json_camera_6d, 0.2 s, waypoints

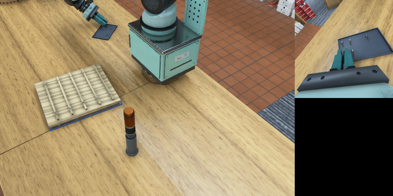R -250 -439 1639, 77 56 30, -33 76 -56, 10. Camera 912, -1 -69 -73
{"arm": {"position": [-0.250, -0.439, 1.639], "rotation": [0.546, -0.330, -0.770, -0.331, 0.759, -0.561], "gripper": 0.010}}

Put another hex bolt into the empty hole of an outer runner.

{"arm": {"position": [-0.250, -0.439, 1.640], "rotation": [0.546, -0.331, -0.770, -0.331, 0.759, -0.561], "gripper": 0.000}}
